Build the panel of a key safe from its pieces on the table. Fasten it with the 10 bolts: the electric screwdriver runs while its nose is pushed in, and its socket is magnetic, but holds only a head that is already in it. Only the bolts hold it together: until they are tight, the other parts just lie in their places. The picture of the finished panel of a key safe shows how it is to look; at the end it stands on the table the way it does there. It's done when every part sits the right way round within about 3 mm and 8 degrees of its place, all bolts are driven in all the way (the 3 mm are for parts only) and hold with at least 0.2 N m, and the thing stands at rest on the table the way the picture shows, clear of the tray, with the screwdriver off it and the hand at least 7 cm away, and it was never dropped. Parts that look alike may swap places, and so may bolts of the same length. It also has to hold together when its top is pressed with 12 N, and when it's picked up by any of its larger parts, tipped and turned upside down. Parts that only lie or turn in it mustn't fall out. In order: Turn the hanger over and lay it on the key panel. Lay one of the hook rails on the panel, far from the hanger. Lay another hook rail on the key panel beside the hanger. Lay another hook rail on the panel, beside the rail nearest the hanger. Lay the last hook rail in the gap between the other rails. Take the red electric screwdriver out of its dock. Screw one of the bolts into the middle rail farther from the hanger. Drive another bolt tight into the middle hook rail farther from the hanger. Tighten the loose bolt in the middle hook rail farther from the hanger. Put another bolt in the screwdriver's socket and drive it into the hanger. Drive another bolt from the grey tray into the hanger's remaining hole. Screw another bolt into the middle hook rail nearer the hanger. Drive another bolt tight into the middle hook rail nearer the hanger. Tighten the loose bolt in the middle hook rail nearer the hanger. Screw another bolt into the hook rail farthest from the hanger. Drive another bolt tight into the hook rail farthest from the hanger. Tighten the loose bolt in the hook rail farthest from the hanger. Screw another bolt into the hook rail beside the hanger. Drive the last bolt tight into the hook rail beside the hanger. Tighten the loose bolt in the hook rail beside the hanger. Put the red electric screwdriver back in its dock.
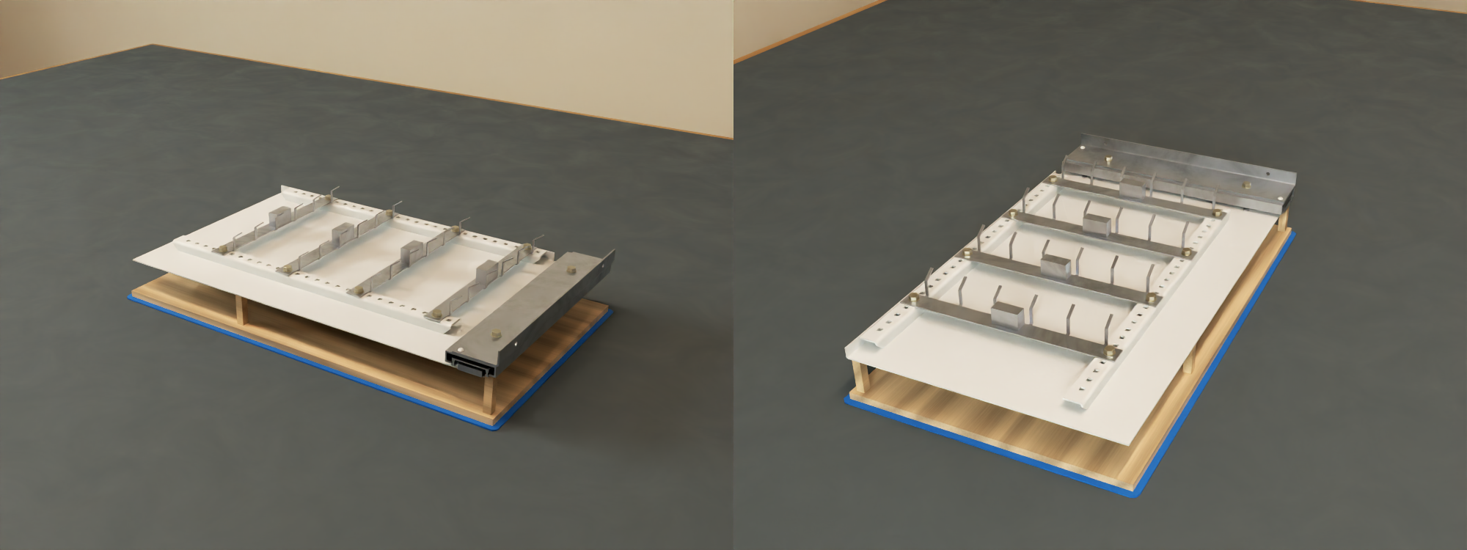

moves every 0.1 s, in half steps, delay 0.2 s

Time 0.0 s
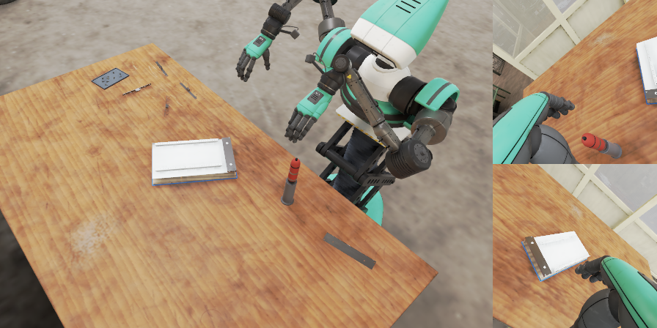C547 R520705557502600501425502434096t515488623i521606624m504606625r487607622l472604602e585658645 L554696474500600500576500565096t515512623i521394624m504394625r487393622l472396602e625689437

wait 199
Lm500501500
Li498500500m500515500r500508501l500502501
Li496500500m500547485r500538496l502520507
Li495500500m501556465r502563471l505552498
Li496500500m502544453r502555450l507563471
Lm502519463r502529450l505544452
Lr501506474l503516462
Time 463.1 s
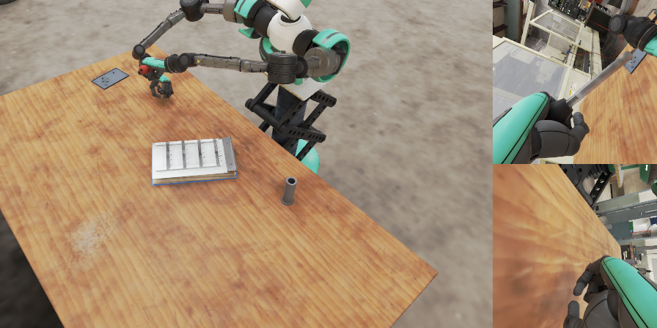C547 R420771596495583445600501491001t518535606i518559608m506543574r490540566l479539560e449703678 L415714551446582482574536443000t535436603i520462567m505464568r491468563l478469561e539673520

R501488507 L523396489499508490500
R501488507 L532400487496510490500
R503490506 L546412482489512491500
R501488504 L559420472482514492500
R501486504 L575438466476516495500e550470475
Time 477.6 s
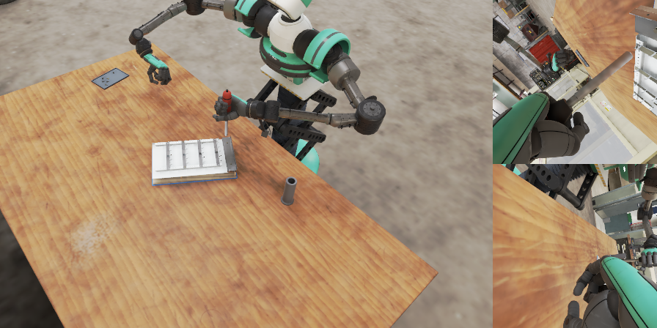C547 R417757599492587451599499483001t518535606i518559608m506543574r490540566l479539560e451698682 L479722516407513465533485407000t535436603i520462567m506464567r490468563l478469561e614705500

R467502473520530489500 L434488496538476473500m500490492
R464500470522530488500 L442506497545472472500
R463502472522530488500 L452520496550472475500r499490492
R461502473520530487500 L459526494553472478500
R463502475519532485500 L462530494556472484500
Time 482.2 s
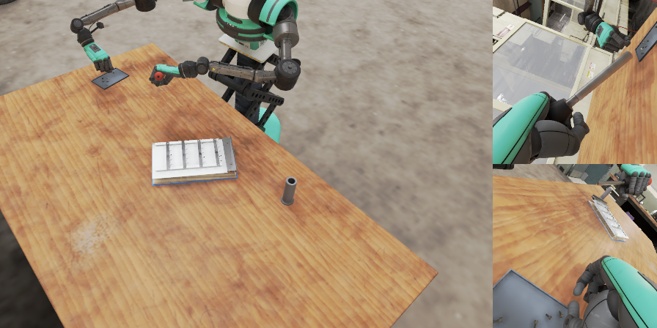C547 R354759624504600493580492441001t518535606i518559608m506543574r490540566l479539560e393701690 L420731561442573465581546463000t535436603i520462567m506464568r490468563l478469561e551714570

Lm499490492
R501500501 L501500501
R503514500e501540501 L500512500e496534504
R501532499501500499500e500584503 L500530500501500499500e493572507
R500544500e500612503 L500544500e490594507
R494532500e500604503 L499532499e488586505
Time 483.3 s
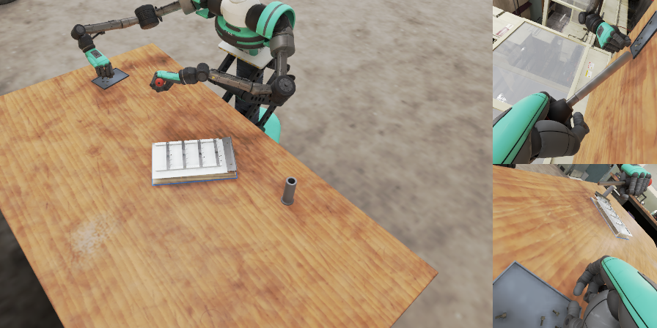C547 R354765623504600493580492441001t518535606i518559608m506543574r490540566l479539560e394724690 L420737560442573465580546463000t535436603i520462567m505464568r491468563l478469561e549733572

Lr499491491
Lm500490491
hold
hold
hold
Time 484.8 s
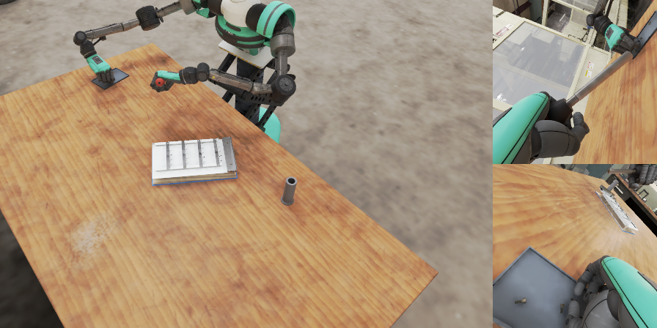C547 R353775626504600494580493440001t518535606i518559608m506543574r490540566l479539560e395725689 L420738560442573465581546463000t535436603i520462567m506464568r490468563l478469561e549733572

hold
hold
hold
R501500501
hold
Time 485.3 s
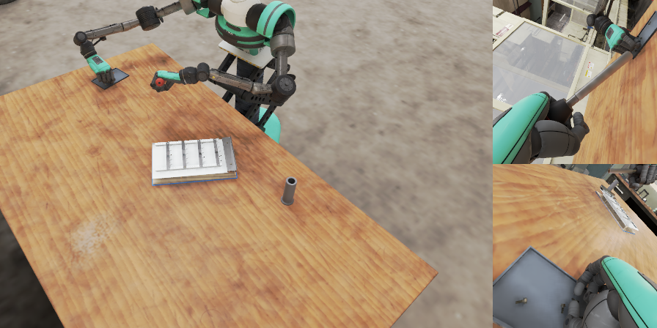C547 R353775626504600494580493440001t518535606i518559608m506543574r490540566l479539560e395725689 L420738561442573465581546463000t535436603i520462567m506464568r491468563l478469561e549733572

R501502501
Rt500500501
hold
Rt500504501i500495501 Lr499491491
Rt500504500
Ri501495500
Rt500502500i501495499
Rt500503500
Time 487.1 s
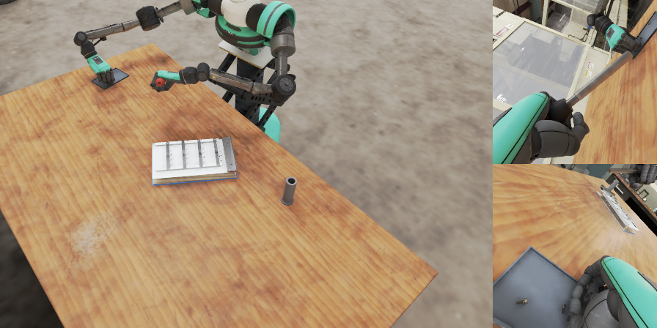C547 R353776626504600494580493440000t517539605i519552607m507543569r491540561l479539556e395725689 L420738561442573465581546463000t535436603i520462567m506464568r491468563l478469561e549733572

Rl500501499 Lm499490492
Rr499501499l500501499 Lr500490492
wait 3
R499496501
R499490501 Li501492489r499491492
R500482500
R500476500 Lm500490491
R501470501
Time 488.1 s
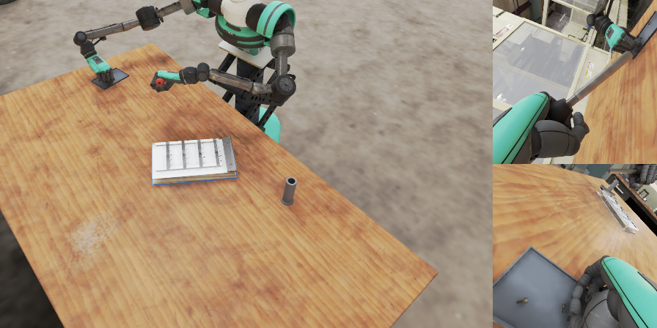C547 R352775626504600494580493440000t517539605i519552607m507544567r490541559l479541554e395725689 L420738561442573465581546463000t535436603i520462567m505464568r491467563l478469561e549733572

R501466501 Lr498491492
R501466501
R503470500
R503480500
hold
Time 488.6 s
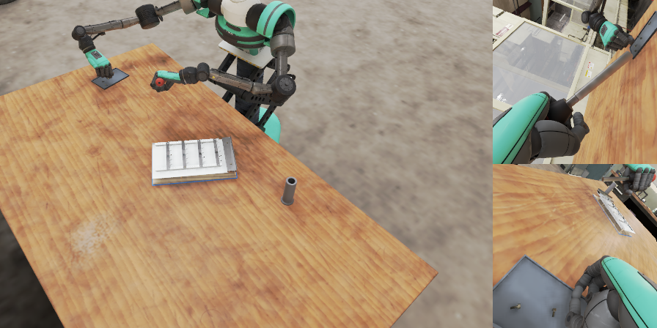C547 R353768626504600494580493440000t517539605i519552607m507544567r490541559l479541554e394724691 L420738561442573465581546463000t535436603i520462567m505464567r491468563l478469561e549733572

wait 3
Ll501491487
Lm500490492r499491491
Ri501497499
hold
hold
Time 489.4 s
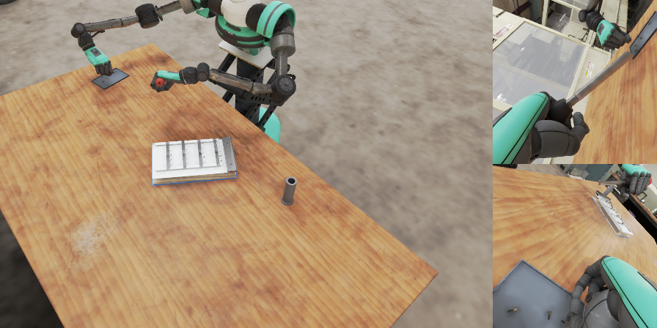C547 R353766626504600494580493440000t517539605i519552607m507544567r490541559l479541554e394723691 L420738561442573465581546463000t535436603i520462567m505464568r490468563l478469561e549733572

hold
hold
R503500500499496501500 L501494501
R513502496496488504500t501503499 L501488501r500490492
R529504492491478508500 L494488503
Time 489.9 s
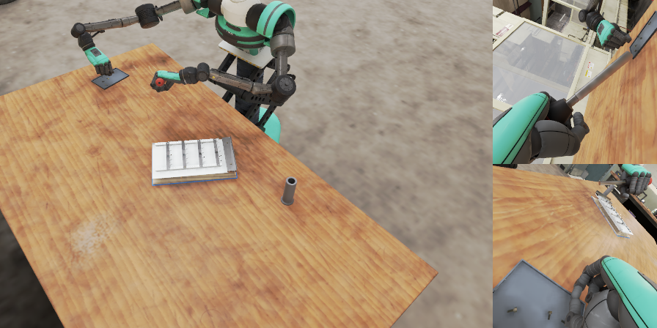C547 R353766626504600494580493440000t517539606i520552608m507544567r490541559l479541554e394723691 L420738561442573465581546463000t535436603i520462567m506464568r491468563l478469561e549733572

R541508489487466512500 L477494508
R549512488483458514500 L457508513
R553514486481454512500i500497498 L437524518l500492488
R556514486480452511500 L424538519r499491492
R556514486477452511500 L420546520
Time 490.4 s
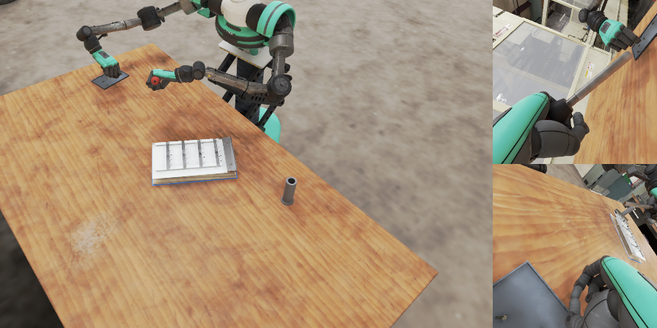C547 R361768623498599483593496464000t518539606i520552608m507544567r490541559l479541554e395728694 L414738562442574465581546463000t535436603i520462567m506464568r491467563l478469561e544733572

R554514488478454509500t500502499 L421548521
R547514489479458506500 L423548523r498491492
R540514490481464504500 L421548524
R529514492487474501500 L420546523499498501500
R519514494493484501500 L417544523
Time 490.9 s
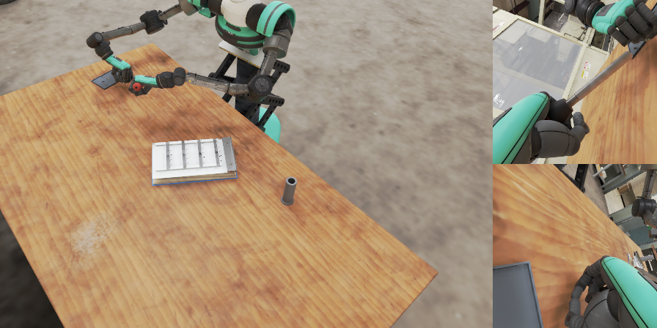C547 R374771619500594465600501503000t518539606i519552608m507544567r490541559l479541554e397734697 L394750567442574465581546463000t535436603i520462567m506464568r491468563l478469561e526737578

R507512496 L420542523
R503508500 L433540525
L454536532
L473528536m499490492r499491491
L487522536
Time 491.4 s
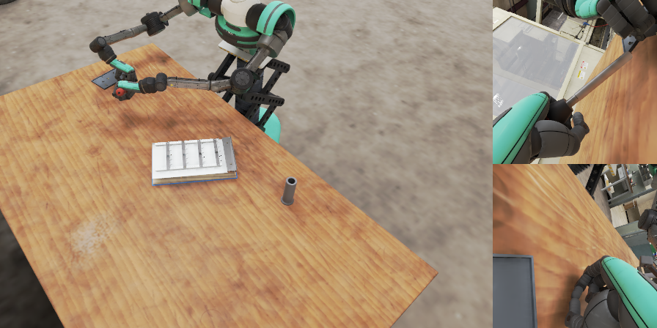C547 R377774618503592460599502512000t518539606i519552608m507544567r490541559l479541554e398736697 L376760572442574465581546464000t535436603i520462567m506464568r491468563l478469561e507736588

R500498500 L495514530
L498510524
L498504515
L500502508
hold
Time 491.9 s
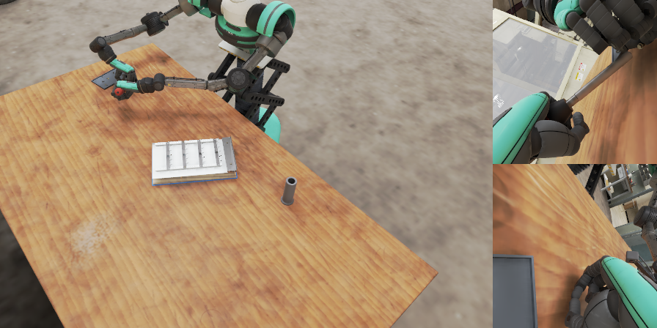C547 R377774618503592461599502512000t518539606i519552608m507544567r490541559l479541554e398736697 L372766580442573464581546464000t535436603i520462567m505464568r491468563l478469561e503740594

R501498501
hold
hold
R500498500 Lm500490491
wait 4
Lr500490492
hold
hold
Rt501504498i501495497m500500499r500501499l500500499 L501498504
Rt501505498m500500498r500501498l500501498 L503502509m500490492
Rm500500497 L502504511
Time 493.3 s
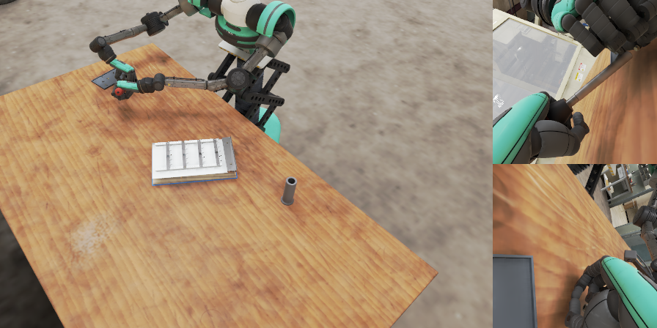C547 R377774618503592461599502512000t518539606i519552608m507544567r490541559l479541554e398736697 L372767581442573464581546464000t535436603i520462567m505464567r491467563l478469561e503740594

Rr500501498l500501498 L500504511r499491492
Rm500501498r500501498 L500502511
L500502508r498491492
Ri501494496 L500502508
L498504507
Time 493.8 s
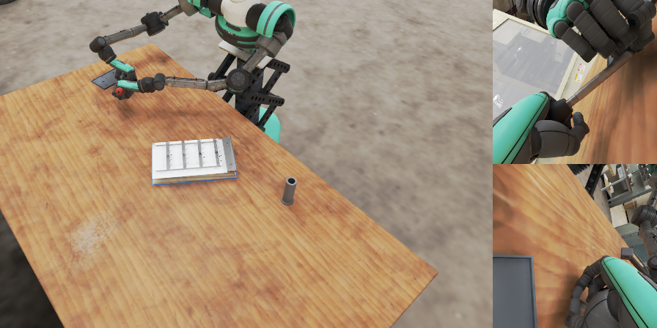C547 R377774618503592461599502512000t518539606i519552608m507545563r490543556l478542551e398736697 L372768583442573464581546464000t535436603i520462567m506464568r491468563l478469561e503742596

L497504508
Rt499505497 L497504508499500499500e497496500
L498504510
L498504510i500491490e497496500
R503496497493496501500 L498504510
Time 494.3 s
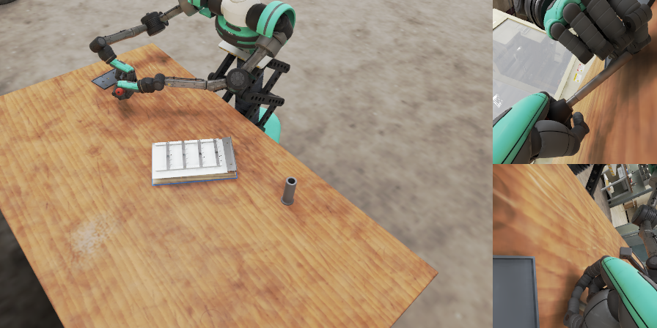C547 R377775618503592461599502512000t519539606i519551608m507545563r490543556l478542551e398736697 L371769584442573465581546463000t535436603i520462567m506464568r491468563l478469561e503742596

R501496499484490504500 L498502510
R501496499477486505500t498505498 L500502508
R500496497473490503500i501495497e499504525
R502496496479500498500 Li501492489
R502496496489514488500
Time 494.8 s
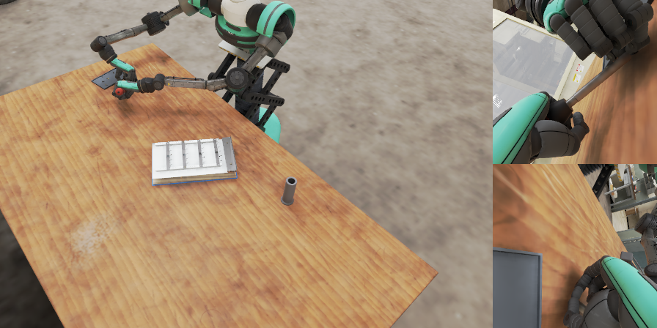C547 R377775619504587451598506518000t519539606i519551607m507545563r490543556l478542551e398737699 L371770585442574465581546464000t535436603i520462568m506464568r490468563l478469561e503741596

R502496496498518486500t498504498 L500500506
Rt498503498i501496497m500500501r500500501 L500498503l500492487
Rm500499502l501499501 L500496500r500491491
Rm500499503r500499502l501499502 L503494497
L502494496
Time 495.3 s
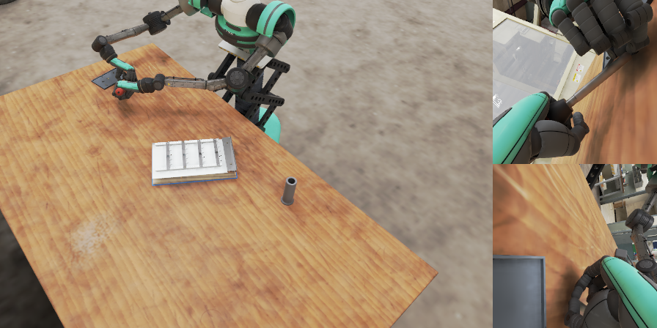C547 R377775618505584446600500510000t519539606i519551608m507545563r490543556l478542551e399739704 L371770585442574465581546464000t535436603i520462568m506464568r491468563l478469561e503741596

Ri501495497m500500501 L502492496m499490491
R501496499t498505498i501494496m500501499r500501499l500500499 L502494496
Rm500501498
Rr500501498 L501496499
Rm500500498l500501499
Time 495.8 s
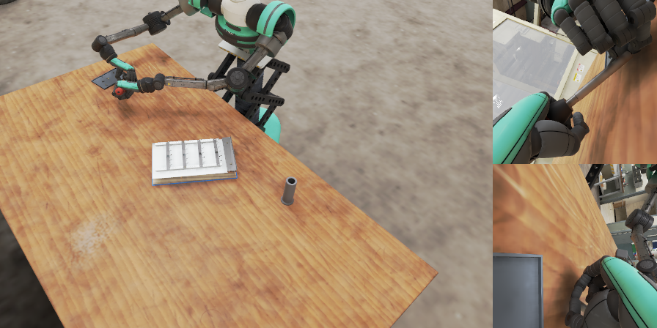C547 R377774618505584445600500510000t518540606i519551608m507545565r490542558l479541552e399738703 L371769584442573464581546463000t535436603i520462568m505464568r491468563l478469561e503740595

Lr499491492
Rt500504498
Rt500503499i501496497
Rt500502499m500500501r500500501l501499501 L501496499
Ri501497498m500499503r500499502l501499502 L503496497
Rt500501499m500499504r500499503 L503494494m500490492r498491492
Ri500498499m500499504r500499503l500499503 L503492492
Rt501501500m500500503 L502490487
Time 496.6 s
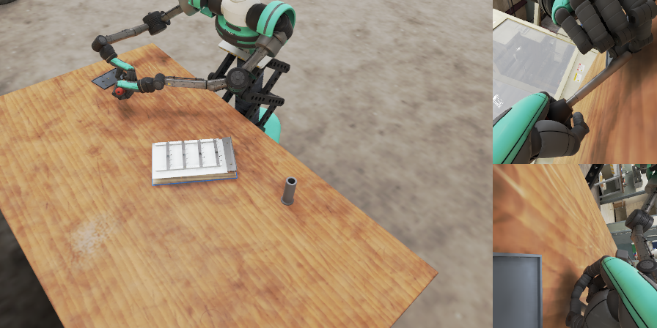C547 R377774618505584445600500510000t517539606i520551608m507544564r490542558l479541552e399738703 L372768583442573464581546463000t535436603i520462568m505464568r491468563l478469561e503740595

Rm500500503r500499502l500499502 L502490487
Rr500499502l500499502 L502492490l501491487
hold
Rm500500501 L501496499
Rm500500501r500500501 Lr499491491
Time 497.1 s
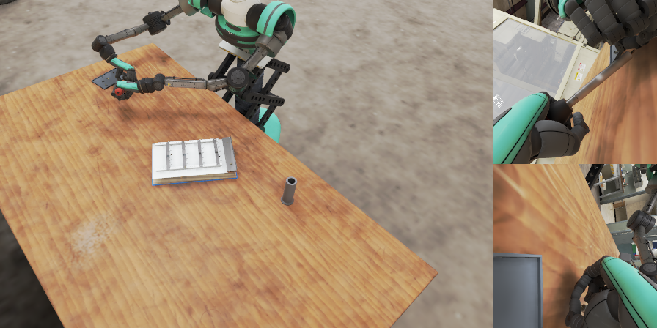C547 R377774618505584445600500510000t517539606i519550607m507544569r490541561l478540556e399738703 L372767580442573464581546463000t535436603i520462568m505464568r490468563l478469561e503739593

hold
Rm499500501l501500501
Li501492488
Lm500490491
Rm500500501
hold
hold
Lr500490492
hold
hold
Ll500492488
hold
Lr499491492
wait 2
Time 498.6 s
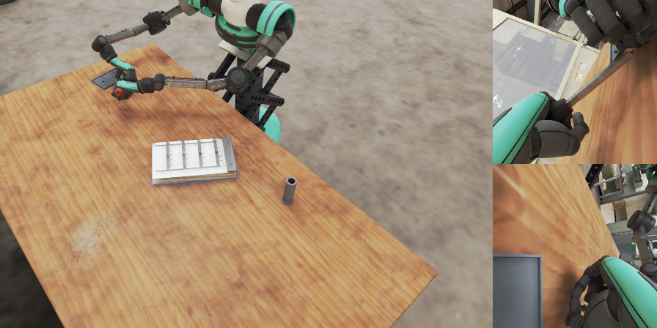C547 R377774618505584445600500510000t517539606i519550607m506543571r490541563l479539557e399738703 L372767580442573464581546463000t535436603i520462567m506464567r491467563l478469561e503738593

Lr498491492
hold
hold
Lm500490492
Li501492489
hold
hold
Lm499490492
hold
Lr499491491
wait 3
Li500492489
Ri500501500r500500501 L502494496
R500496503t500498500i499504501m500500502r500500502l500500501 L502490490
R500494506500502500500t500496500i499507500l500500502 L516482479496500498500
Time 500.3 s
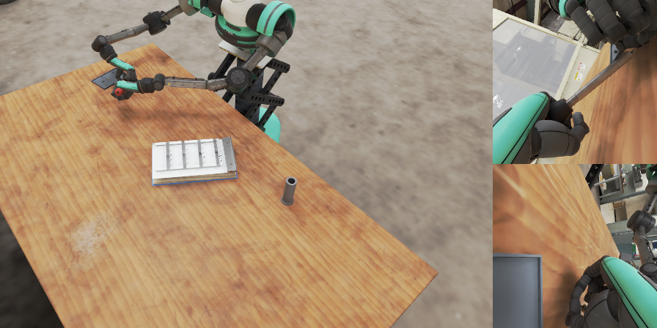C547 R377774618505584445600500510000t517539606i519550607m506543571r490541563l479539557e399738703 L372767580442573464581546463000t535436603i520462567m505464568r491468563l478469561e503738593

R500494506t500495500i499507500m500500502r500500502 L538472467489502494500
R500492506m500500502r500500502l500500502 L560464455482504492500
R498490507501500501500 L574460447478504491500
R494490514506502500500i500501500 L580460445475504491500m500490491r500490492
R489490518508504500500 L580458448475504491500e573470443
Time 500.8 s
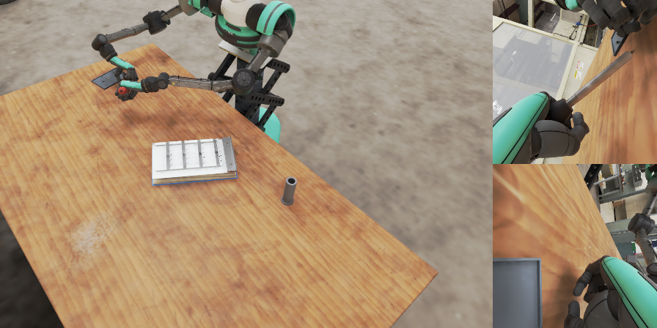C547 R377773619504584446600500509001t517535606i518558608m506543574r490541566l479539559e399738704 L380761572444571458582540458000t535436603i520462568m505464568r491468563l478469561e509737587

R487488521511506500500 L580460448473506492500
R484488521511506500500 L578462443473506492500i501492489
R482488522513506502500 L580462442473504492500
R481492523513508502500 L578462443473504495500
R479492522514508500500 L581462446473504495500r499491491
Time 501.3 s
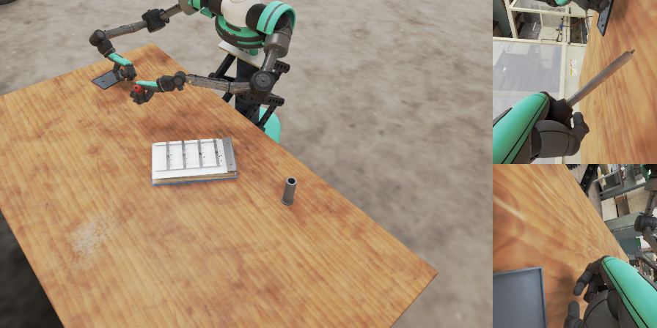C547 R374771624502588452600500505002t517534606i518559608m506543574r490541566l479539560e397737706 L400751558446563444582523447000t535436603i520462567m505464568r491467563l478469561e528731573

R478492523516508499500 L581460446472506496500
R477492525517508501500 L581460446473506498500
R478492526518510502500 L581462446473504498500m500490492r498491492
R478492526518510502500 L580466448472504499500
R478490526518510499500 L578468449473506500500
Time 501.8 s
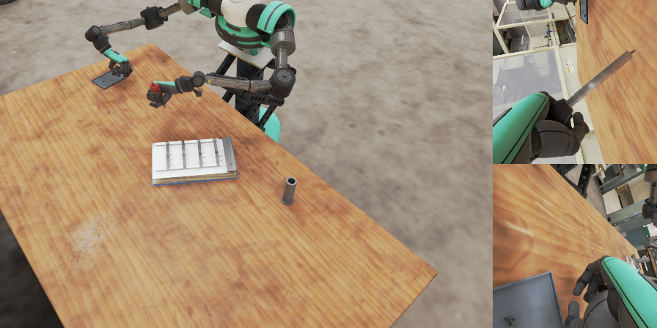C547 R368769630499594465600501498002t517534606i518559608m506543574r490541566l479539560e396733706 L420741543445549433580508440000t535436603i520462567m505464567r491468563l478469561e547722568

R475490526518508499500e490476495 L580468448472506502500l500492487
R475490526518508499500 L581466446473504503500
R475490526518510499500e489472497 L580464448473504503500
R475492526517510498500 L580464448474506505500
R477494525516508499500 L574466450474506505500
